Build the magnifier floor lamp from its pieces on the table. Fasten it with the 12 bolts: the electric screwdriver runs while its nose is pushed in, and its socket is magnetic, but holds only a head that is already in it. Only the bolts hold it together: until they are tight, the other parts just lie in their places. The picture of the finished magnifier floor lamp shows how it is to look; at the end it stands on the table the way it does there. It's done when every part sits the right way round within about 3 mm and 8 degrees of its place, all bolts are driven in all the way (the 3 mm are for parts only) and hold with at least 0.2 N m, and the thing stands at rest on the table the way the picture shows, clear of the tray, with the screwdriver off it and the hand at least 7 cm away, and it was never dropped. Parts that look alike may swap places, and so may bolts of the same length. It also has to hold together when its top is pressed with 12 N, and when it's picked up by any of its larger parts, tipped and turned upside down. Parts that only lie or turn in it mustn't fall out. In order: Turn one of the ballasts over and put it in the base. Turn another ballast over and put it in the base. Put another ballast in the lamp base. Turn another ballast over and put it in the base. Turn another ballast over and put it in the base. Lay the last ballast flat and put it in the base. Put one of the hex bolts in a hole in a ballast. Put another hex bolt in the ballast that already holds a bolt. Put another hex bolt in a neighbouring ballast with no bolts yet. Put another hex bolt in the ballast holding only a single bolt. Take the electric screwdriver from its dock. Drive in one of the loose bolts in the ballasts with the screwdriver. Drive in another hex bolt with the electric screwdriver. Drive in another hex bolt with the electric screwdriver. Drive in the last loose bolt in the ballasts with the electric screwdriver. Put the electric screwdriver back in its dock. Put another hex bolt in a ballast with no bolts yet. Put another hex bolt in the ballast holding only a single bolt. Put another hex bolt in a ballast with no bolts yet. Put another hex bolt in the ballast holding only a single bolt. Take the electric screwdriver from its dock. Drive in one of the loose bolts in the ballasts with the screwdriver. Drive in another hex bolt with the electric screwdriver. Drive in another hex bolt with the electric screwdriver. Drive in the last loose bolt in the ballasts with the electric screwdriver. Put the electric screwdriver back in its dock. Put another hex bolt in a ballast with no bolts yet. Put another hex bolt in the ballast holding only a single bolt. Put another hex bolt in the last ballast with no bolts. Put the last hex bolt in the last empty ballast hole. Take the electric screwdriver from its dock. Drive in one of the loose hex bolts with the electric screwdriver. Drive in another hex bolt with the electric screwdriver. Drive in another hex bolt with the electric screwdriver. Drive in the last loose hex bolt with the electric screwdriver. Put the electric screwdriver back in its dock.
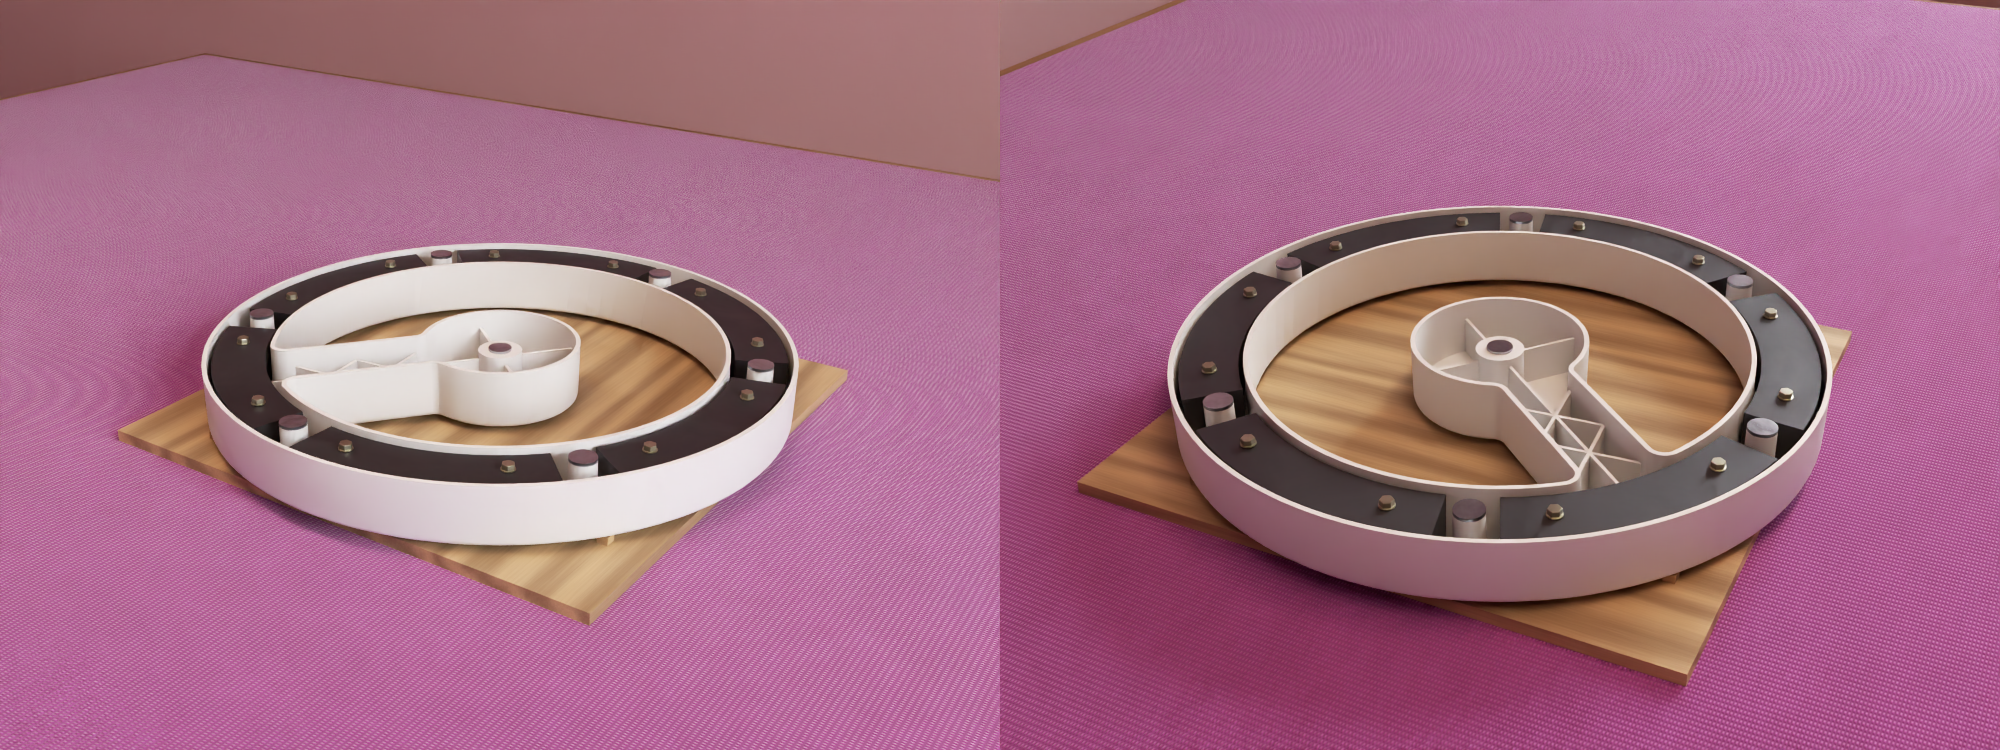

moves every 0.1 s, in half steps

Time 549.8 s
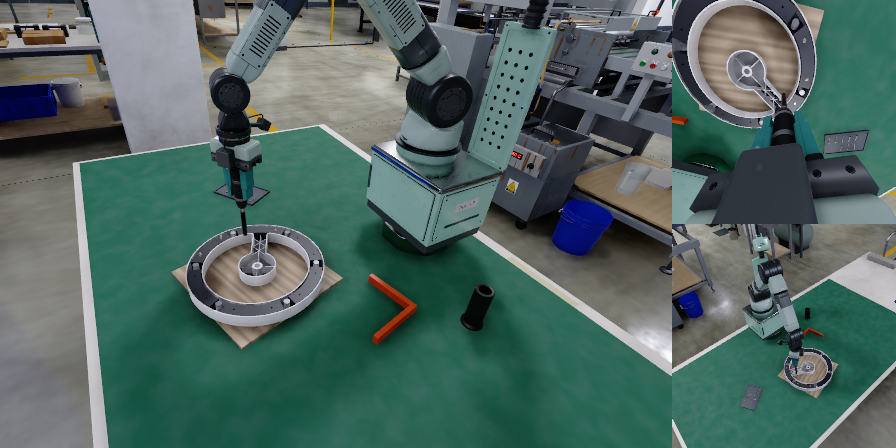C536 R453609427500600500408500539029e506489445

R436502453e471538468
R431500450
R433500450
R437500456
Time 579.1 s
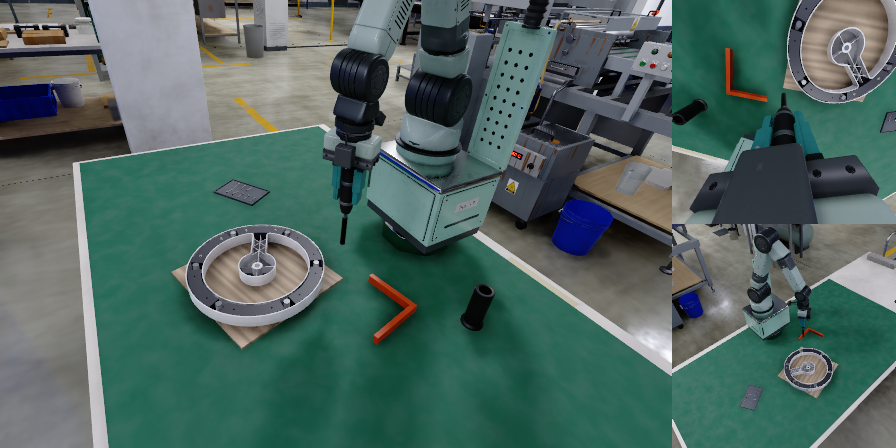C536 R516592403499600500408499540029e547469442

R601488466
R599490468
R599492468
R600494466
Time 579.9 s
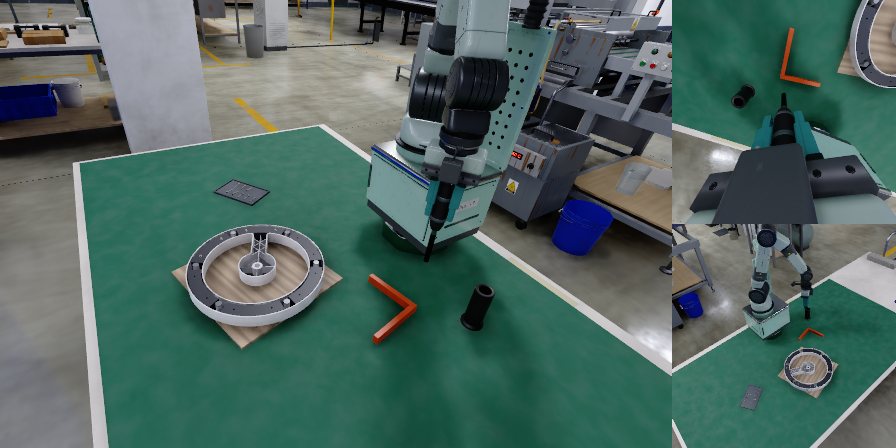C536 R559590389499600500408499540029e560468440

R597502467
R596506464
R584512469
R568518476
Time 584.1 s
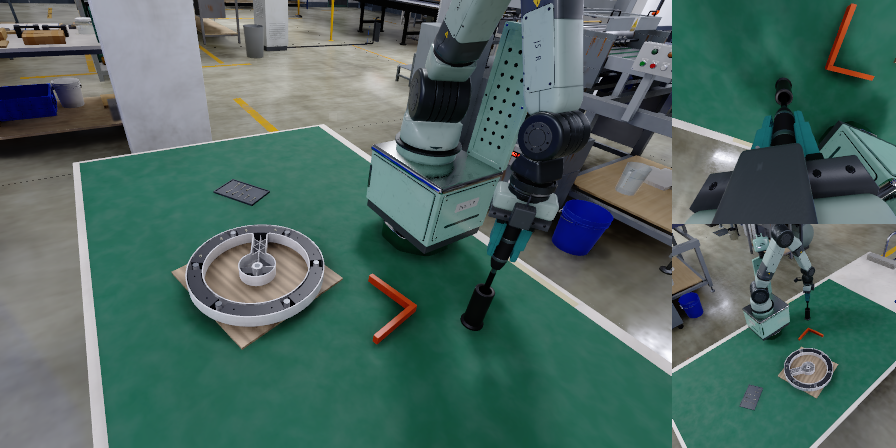C536 R586605379499600499408499540029e569476418

R500552500
R500550500
R500544500
R499536502
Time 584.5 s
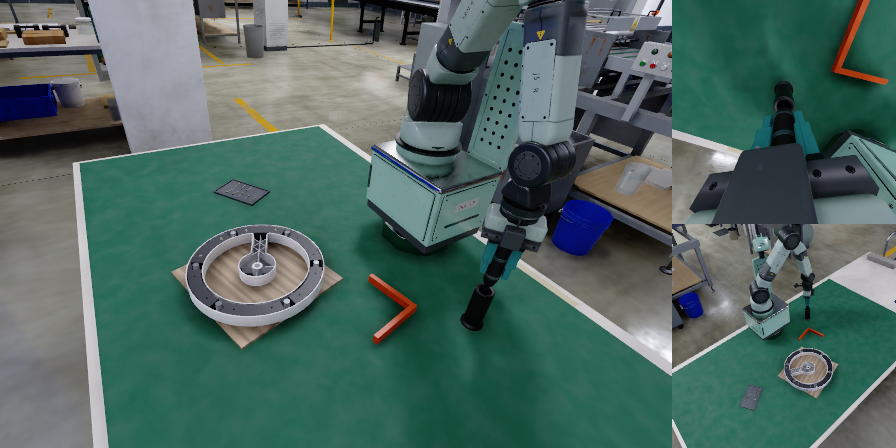C536 R586616379499600499408499540029e572482409

R500528500
R500520500
R500512500
R500506500
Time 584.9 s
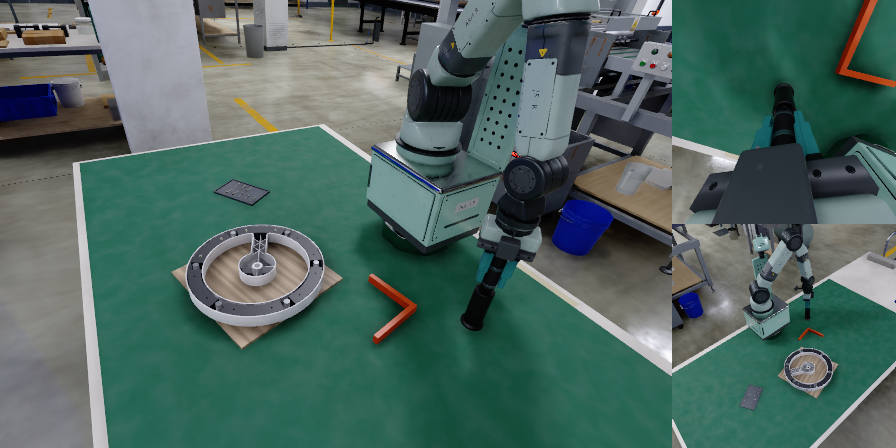C536 R586621379499600499408500540029e574486406

R500504500
hold
hold
hold
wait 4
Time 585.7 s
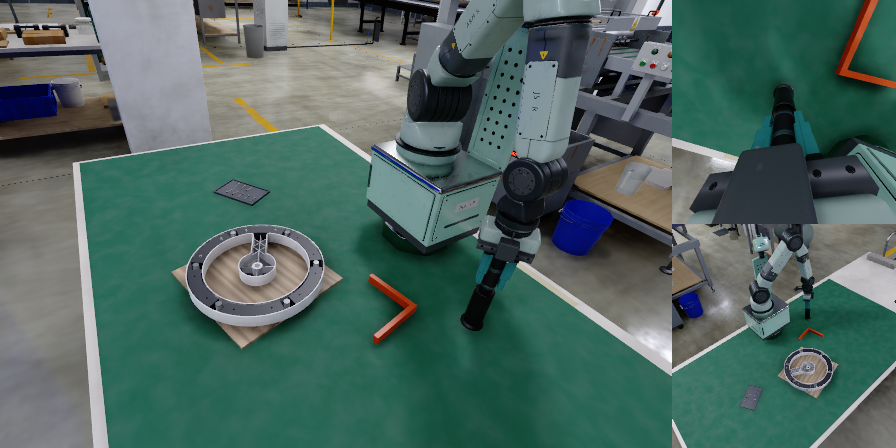C536 R586621379499600499408499540029e575486405

R501498503501500498526
R501500503
hold
hold
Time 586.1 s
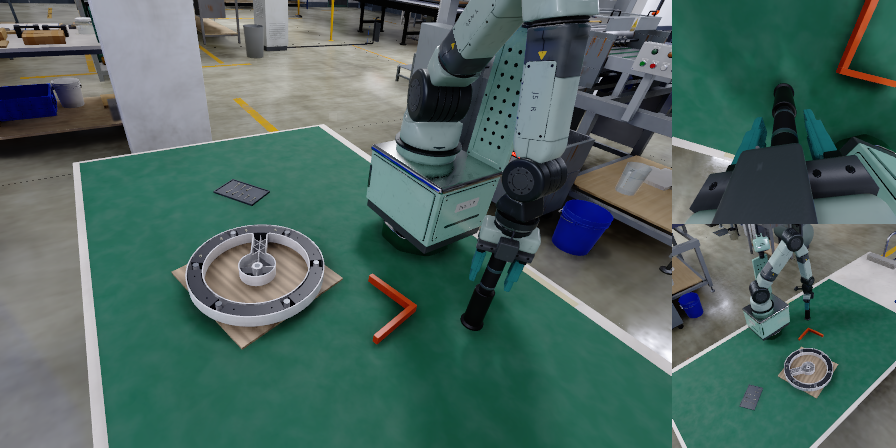C536 R586621379500600499408500540055e574486405

hold
hold
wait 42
R500494500
R500484500
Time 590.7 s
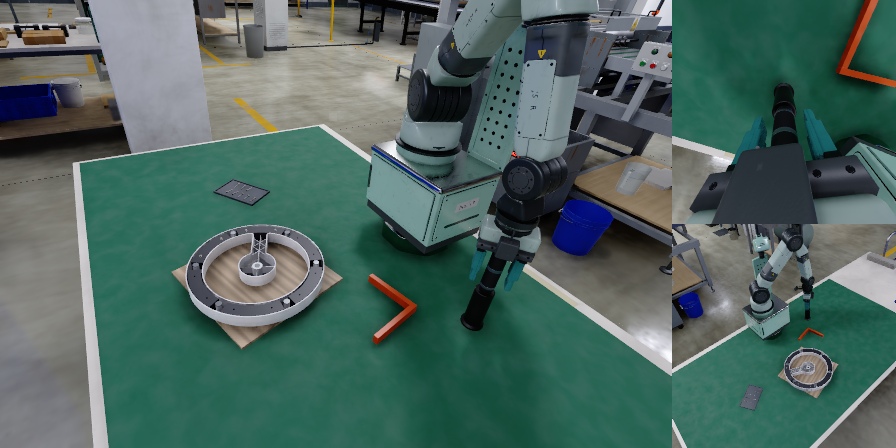C536 R586620379500600499408500540055e574486405

R500468500
R500450500
R498434499
R498420499
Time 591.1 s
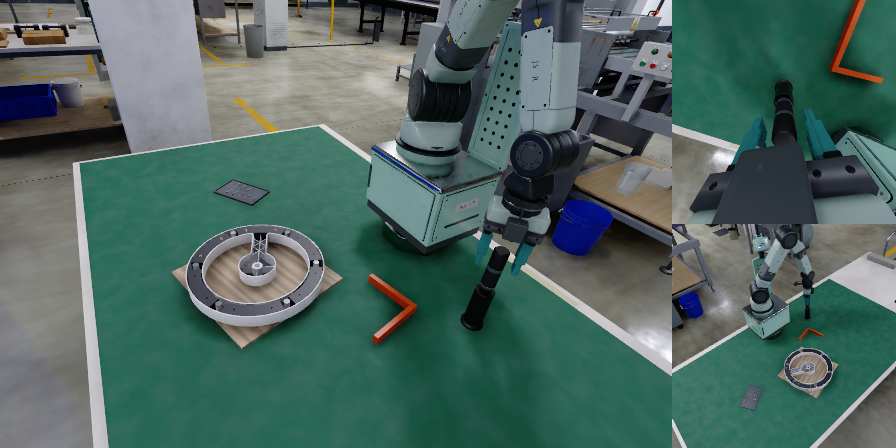C536 R586609379500600499408500540055e570479414

R498416499
R498414499
R492422499502500501500
R480436501504500499503
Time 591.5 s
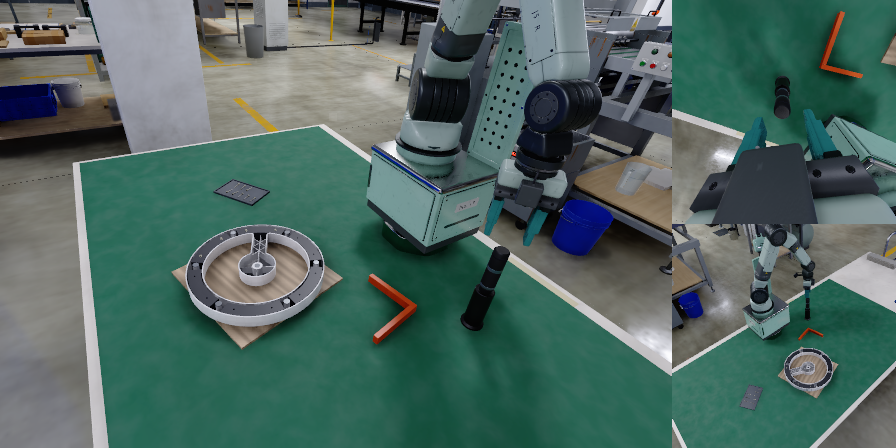C536 R584591379499600500408500540055e566471429

R460458505508500496500
R438480505510502495496
R417500511512504496500
R405514517513502494496
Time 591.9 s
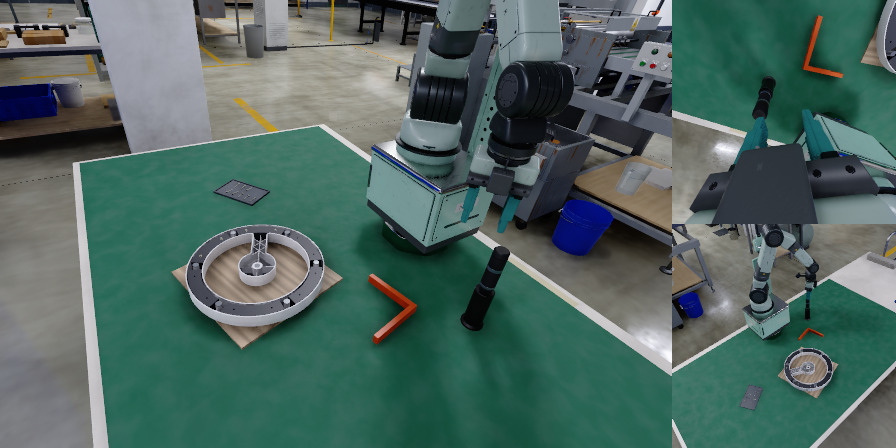C536 R570588381503600507409500541050e561470433

R399522521513502494500
R396522524515502495500
R399524527515502495500
R398524529512504496496
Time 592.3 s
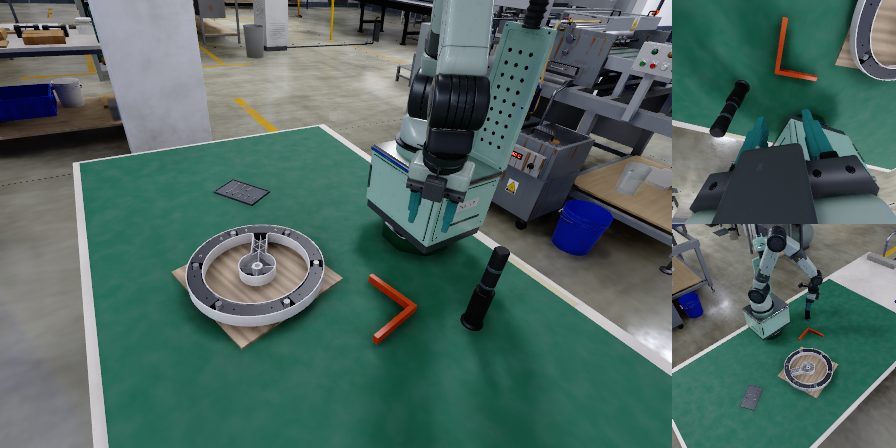C536 R548593387508598517409500542046e552472429

R404524531512504496500
R402526535512502496500
R403526539512502496500
R403526539510502495497e451524482
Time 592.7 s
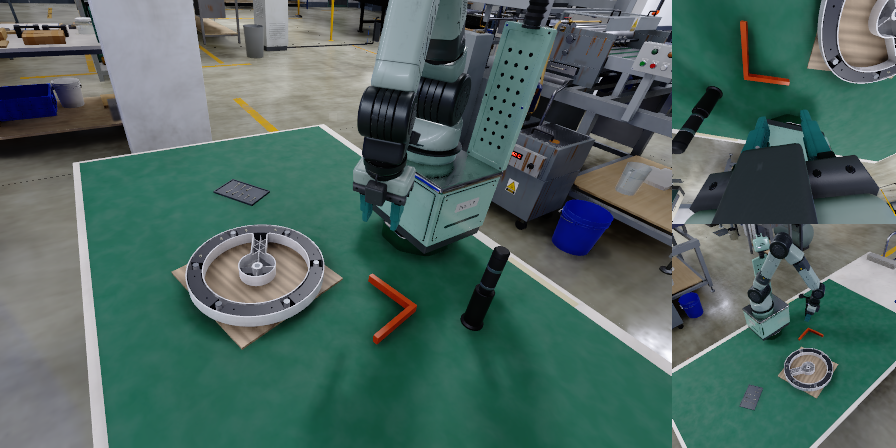C536 R527598394512596525410500544043e541476426

R406526543513502494507
R408526543512502496500
R409526546510502495500
R410526550510502495497
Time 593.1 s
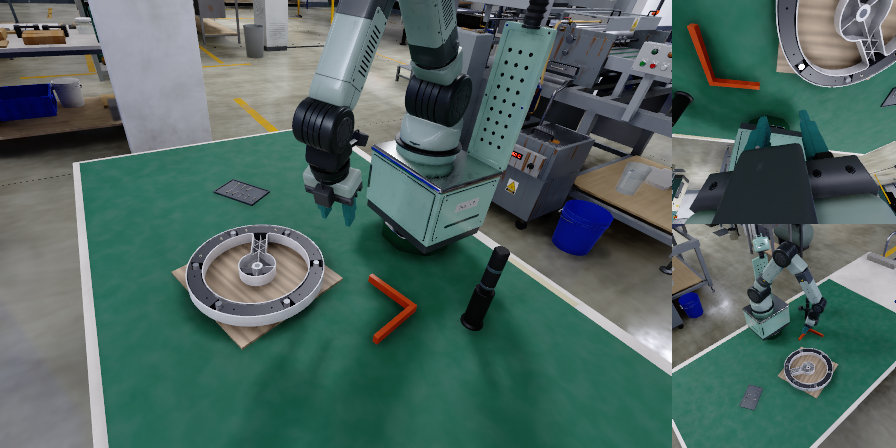C536 R508604404517593533411500546043e529482423

R412528555512502496500
R411528557512502496497
R413526558510502495500
R417526559510502495500
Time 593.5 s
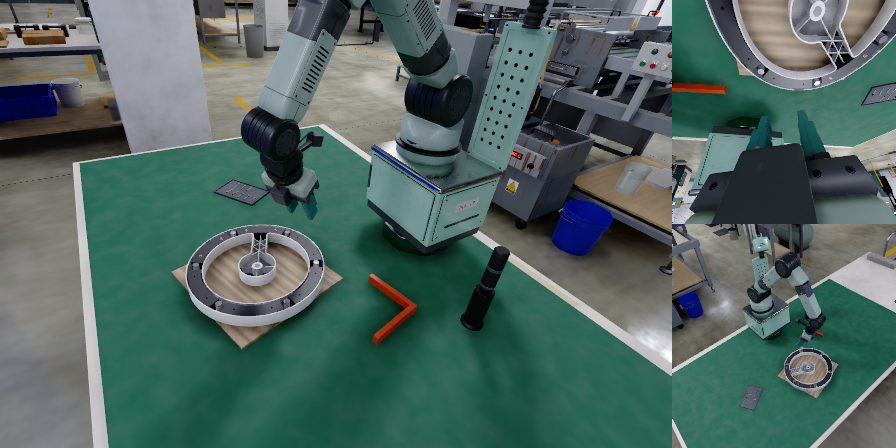C536 R489609416521589540412500547039e516490422

R418528562510502495500
R421528565510502495497
R422528570510502495500
R424530568510502495500
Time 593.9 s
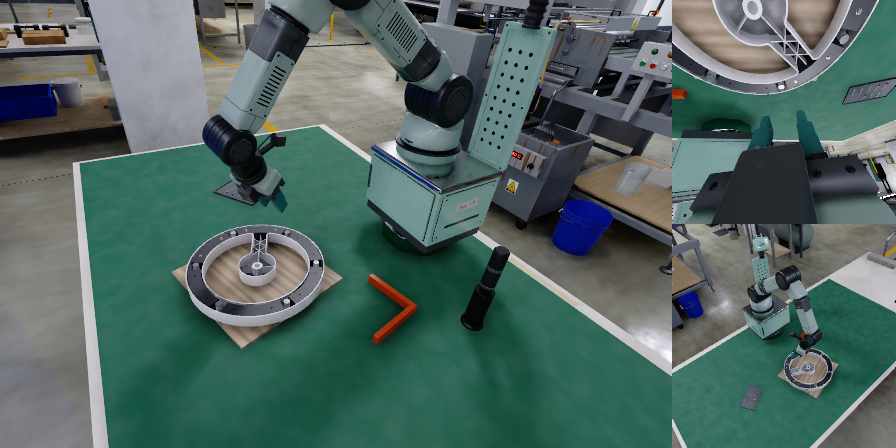C536 R472615431526585546413500549036e504500424

R428530570510502495500
R429530572510502495497
R430532575510502497500
R434532578510502497500
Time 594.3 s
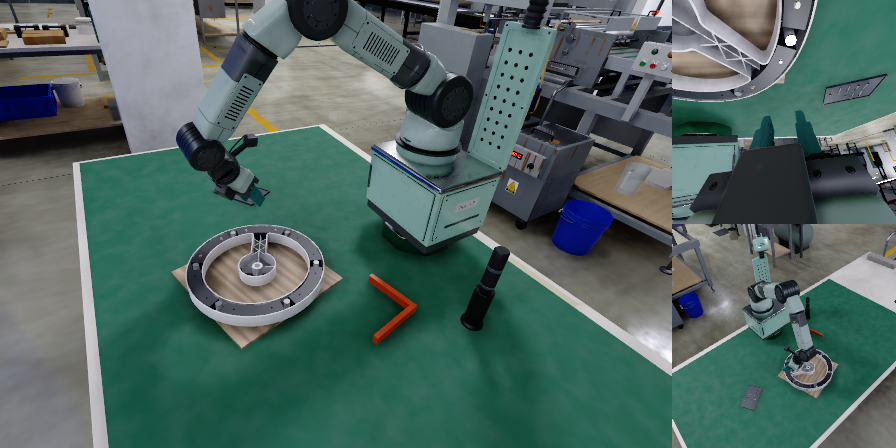C536 R457622446530580552414500550033e493512429

R437534581510500495500
R438534582510500495497
R442534583510502495500
R445532587510502495500
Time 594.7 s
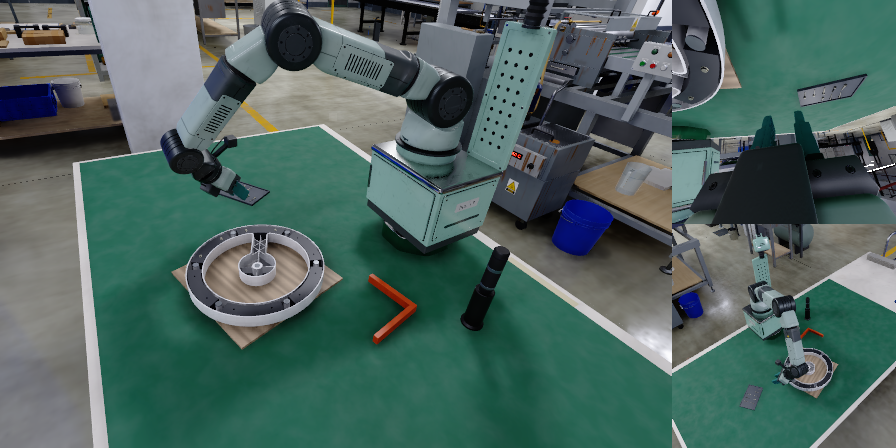C536 R445629464534575557414500552030e483526435

R448532585510502495500
R449534588510502495500
R454534587508502495500
R455534590508500495497
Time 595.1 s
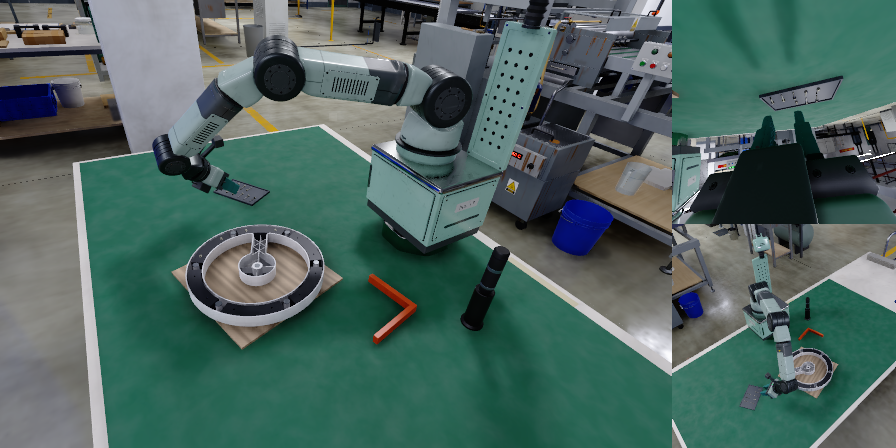C536 R434636483538569561415500553030e476543445

R460532581510500495507
R467530573510502495500
R477522551
R485516537503500499500
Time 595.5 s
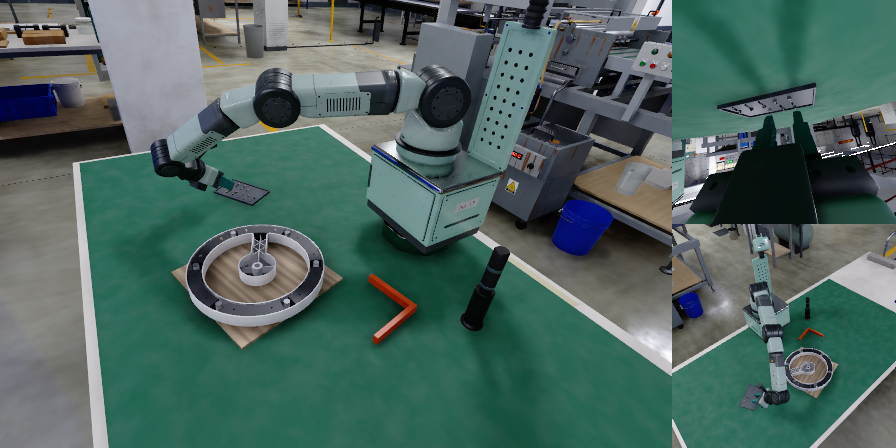C536 R428642497541565564416500554027e474561455

R491508518
hold
R500500500
hold
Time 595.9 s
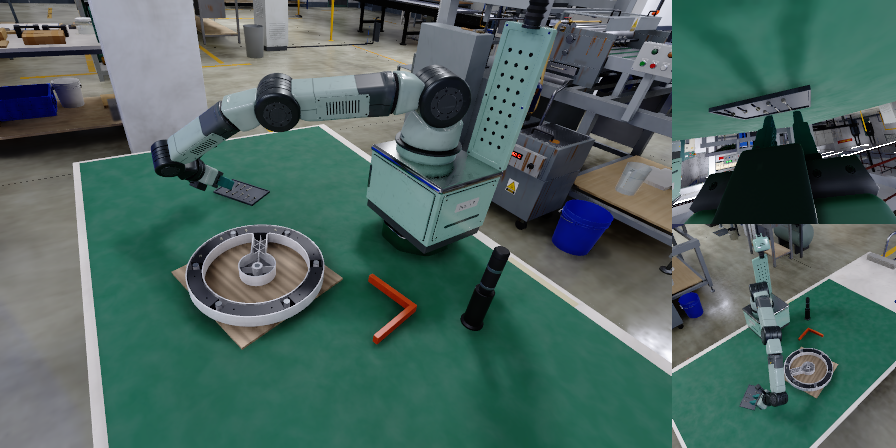C536 R427642498541565564416500554027e474564456

R500500500
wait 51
R500502500500500500485
R499504502
R501508504
R500514506500498500500
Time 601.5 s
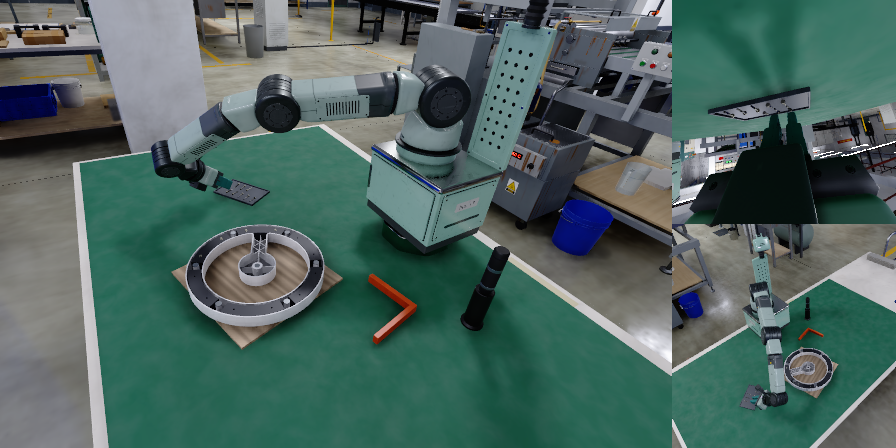C536 R427643499541565564416500554012e474565457

R499516508
R500514506
R501512504
R500512500
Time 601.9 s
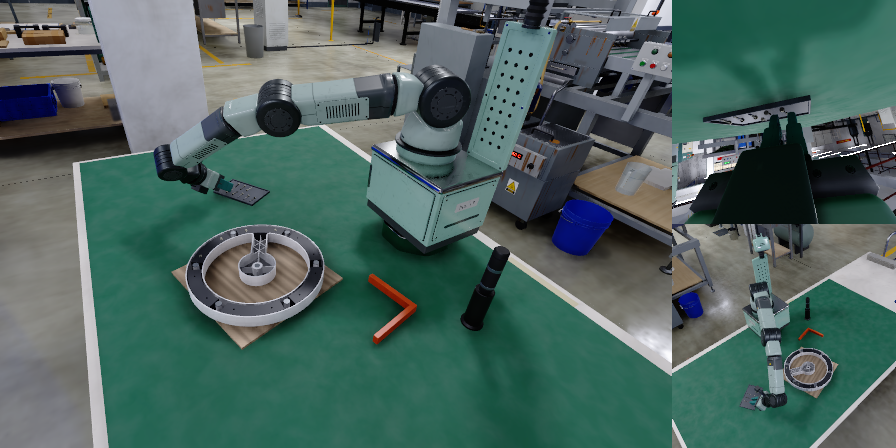C536 R427646500540565565415500553012e474568458

R500510500
R500508500
hold
R500502500
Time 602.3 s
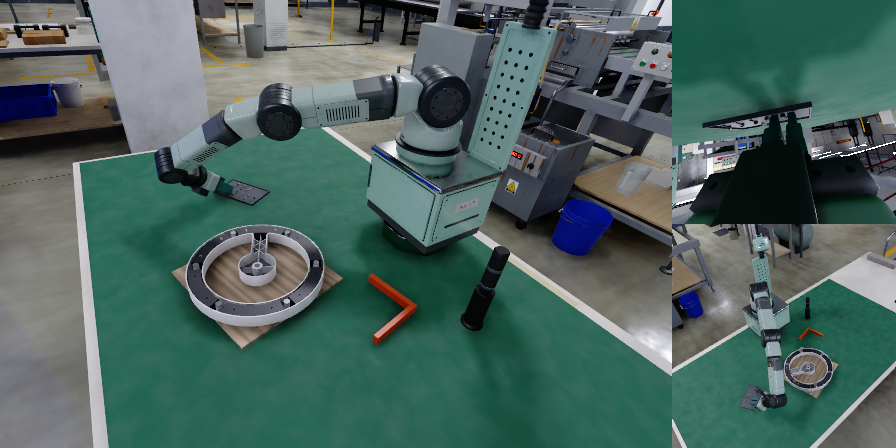C536 R427648500540565565415500553012e474570458

R500502500500500500488
hold
hold
hold
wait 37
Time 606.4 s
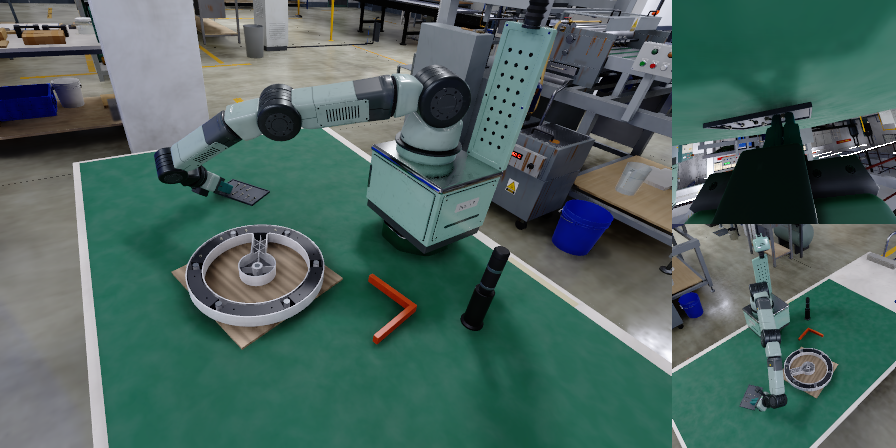C536 R427648500540565565415500553006e474570458

R500496500
R501492498
R502484488497500503500
R503478475492500505500
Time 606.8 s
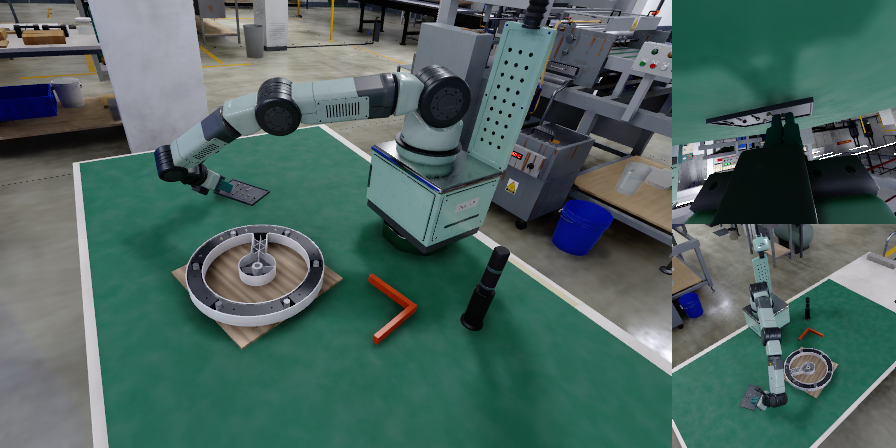C536 R428646498539566564415499553006e474566457

R501472456484500509500
R505472440478500513500
R506474425473500516500
R506476419470500517500
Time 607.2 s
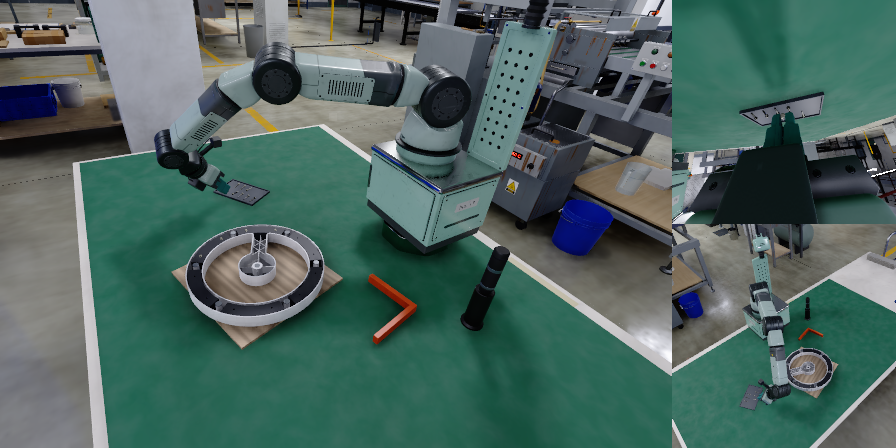C536 R429640485532579552415500553006e474547453

R506478413468500518500
R508482414468500518500
R507484411468502518500
R507484411468502518500
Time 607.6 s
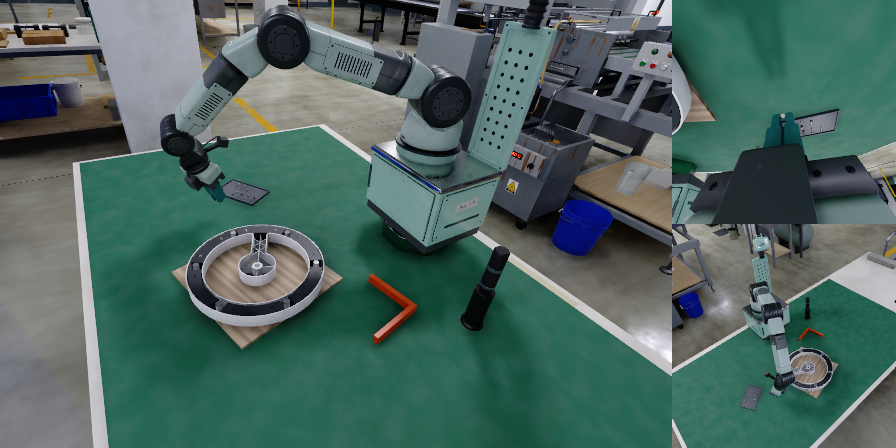C536 R430637466520593532415500553006e478529451

R507488415470500519500
R507490415470500519500
R506492413468500518500
R506492413468500518500
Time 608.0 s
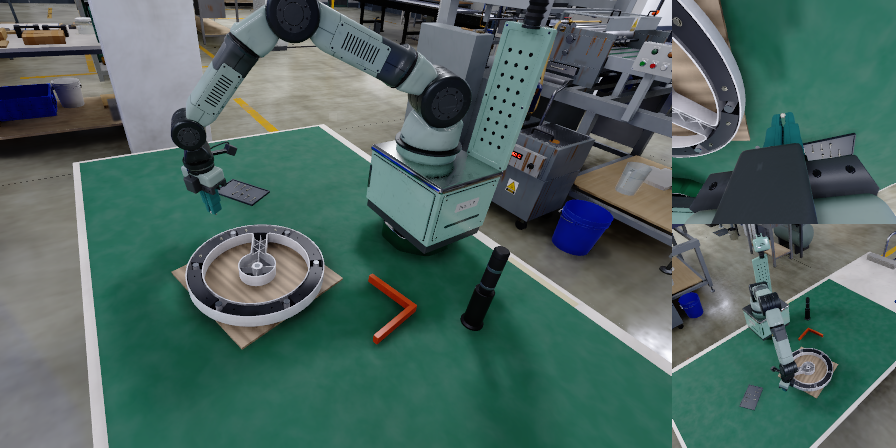C536 R431635448506599510415500553006e482518452

R506494413468500518500
R506496413468500518500
R506498413468500518500
R505498415470500519500
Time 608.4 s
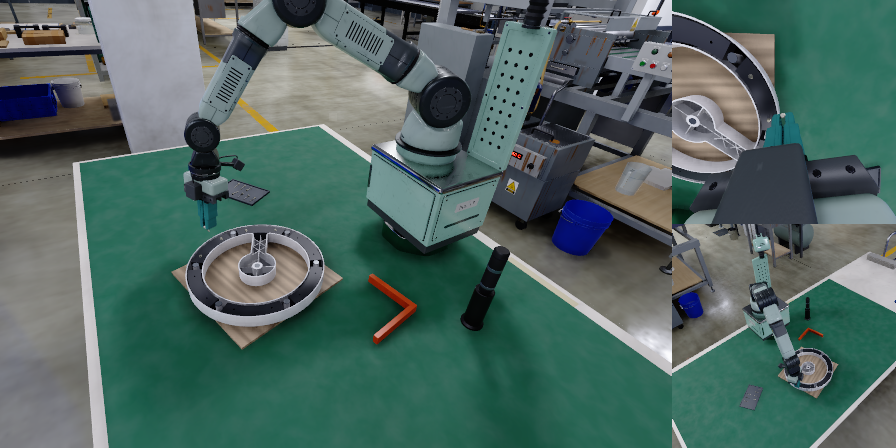C536 R433634429493599487415501553006e485513455

R506500413470500519500
R504502412468500518500
R505506415468500518500
R507506415470500519500
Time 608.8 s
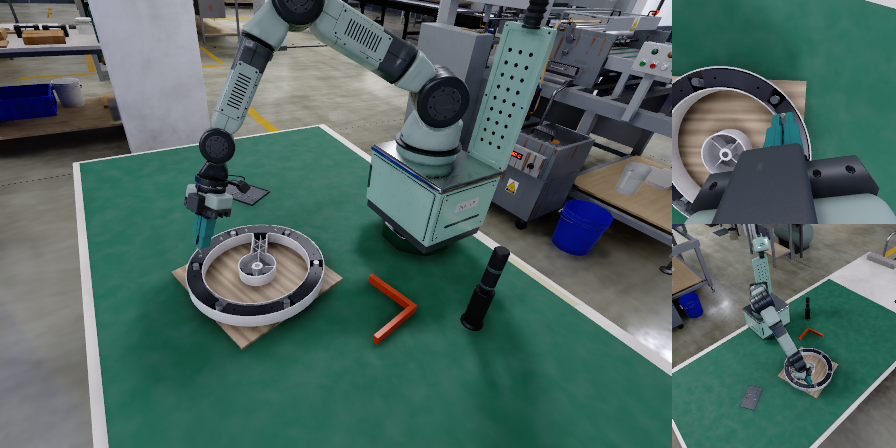C536 R434634410479591465415501553006e484514460

R508506424473500516500
R506504436476498513500
R503504456484498509500
R502504471489500507500
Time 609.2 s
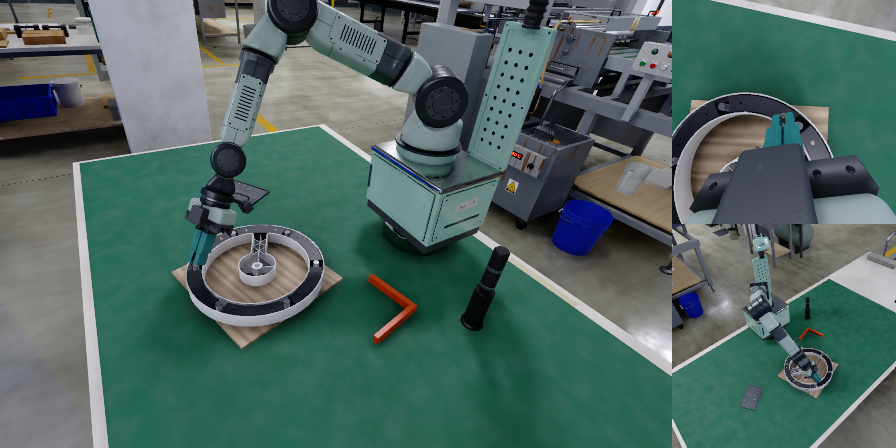C536 R435635398472583452415501552006e481520465

R501502485
hold
hold
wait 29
R500502500
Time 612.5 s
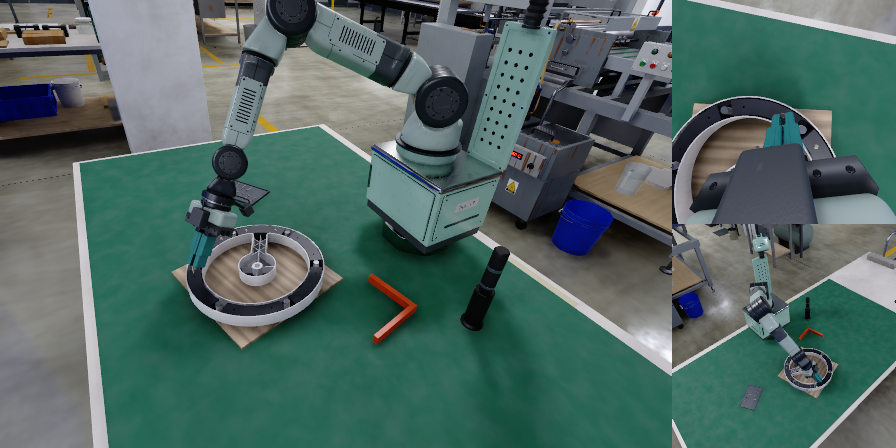C536 R435635397471582451415501552006e480522465

R500504500498500499500
R500508500
R499510502
R500510500
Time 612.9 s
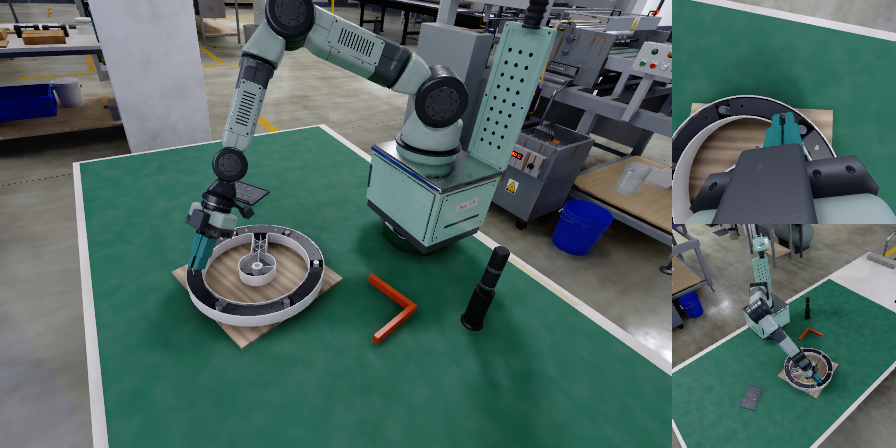C536 R435637397471582451415501552006e479523466

R500508500
R500506500
R500506500
R500506500
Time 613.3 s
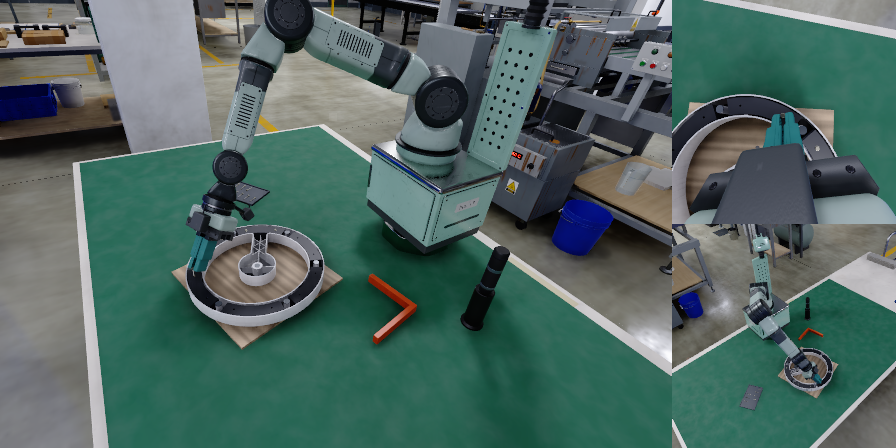C536 R435639397471582450415502552006e479525466

R500498500
hold
hold
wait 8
R500502500
